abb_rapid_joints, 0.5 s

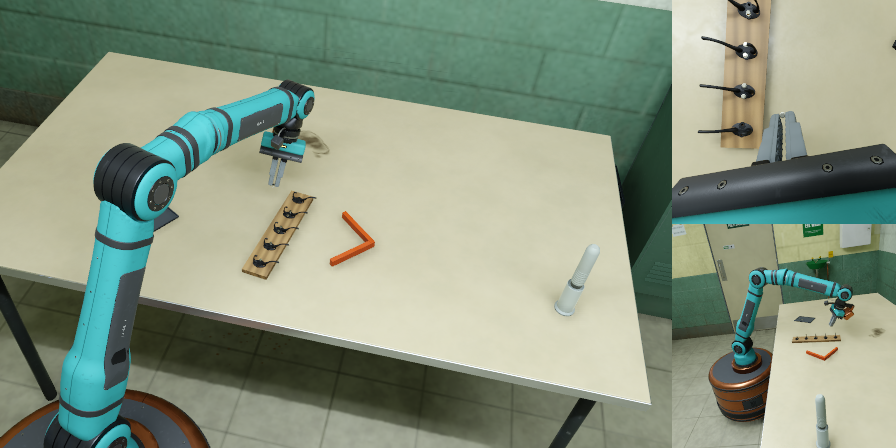R joints -7 23 85 1 96 -29, 777 85 81, -39 -3 -92, -54 82 20, 6. Base. Camera -185 -755 1199, 59 39 -71, 59 -80 5
MoveAbsJ [-6.5,22.5,84.8,0.7,95.8,-28.8], vmax, fine, tool0;
g_MoveTo 6.2;
Set_base [0.0,0.0,0.0];

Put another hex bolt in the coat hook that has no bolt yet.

MoveAbsJ [-4.3,26.4,79.8,-4.4,93.6,-11.9], vmax, fine, tool0;
g_MoveTo 5.5;
